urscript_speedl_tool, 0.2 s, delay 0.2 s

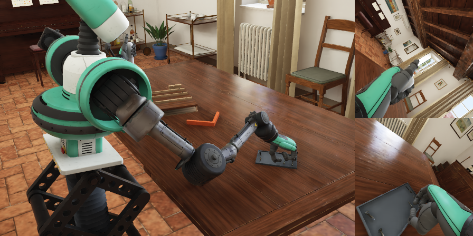R 361 695 1094, 6 100 1, 99 -6 11, 2, tips 18 35 107, 18 59 108, 7 43 74, -10 40 66, -21 39 60. L -219 394 1831, 91 -25 34, 37 11 -92, 0, tips 68 -94 79, 21 -35 77, 5 -29 66, -11 -27 62, -27 -32 68. Base. Camera 706, -2 41 91, 100 4 0

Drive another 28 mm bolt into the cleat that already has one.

speedl(in_tool([0.000, 0.000, 0.000, 0.00, 0.00, 0.00]), a=5) # right
rq_move(250) # right
set_thumb([0.000, 0.000, 0.000]) # right
set_index([0.000, 0.000, 0.000]) # right
set_middle([0.000, 0.000, 0.000]) # right
set_ring([0.000, 0.000, 0.000]) # right
set_little([0.000, 0.000, 0.000]) # right
speedl(in_tool([-0.003, -0.002, 0.000, 0.00, 0.00, 0.00]), a=5) # left
rq_move(255) # left
set_thumb([0.000, 0.000, 0.000]) # left
set_index([0.000, 0.000, 0.000]) # left
set_middle([0.000, 0.000, 0.000]) # left
set_ring([0.000, 0.000, 0.000]) # left
set_little([0.000, 0.000, 0.000]) # left
set_base([0.000, 0.000, 0.00])
